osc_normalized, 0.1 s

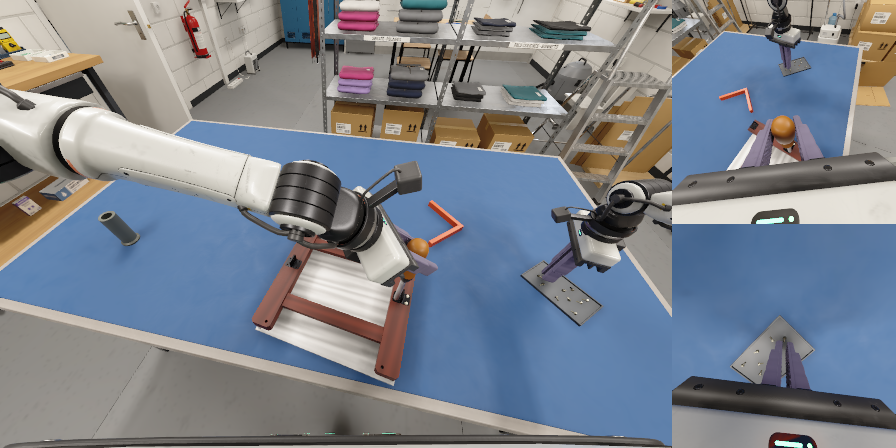R 453 -545 25, -2 -4 -100, 90 -44 0, 8. L 377 -147 221, 20 -68 -71, -96 -28 0, 35. Base. Camera 148 0 568, 66 0 -75, -1 -100 0

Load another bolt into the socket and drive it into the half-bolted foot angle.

[0.000, -0.004, -0.002, 0.000, 0.000, 0.000, 0.86, 0.000, 0.000, 0.000, 0.000, 0.000, 0.000, 1.00, 0.000, 0.000, 0.000]
